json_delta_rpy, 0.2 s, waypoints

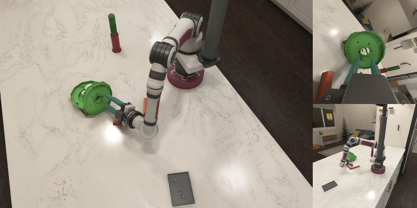R 383 60 69, 38 -90 -20, -40 -36 85, 32. Camera 464 763 943, -23 -56 -80, -92 39 -1

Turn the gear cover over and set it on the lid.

{"arm": {"position": {"x": 8.5, "y": -21.0, "z": -6.0}, "rotation": {"roll": 1.6, "pitch": 1.3, "yaw": 0.3}}}
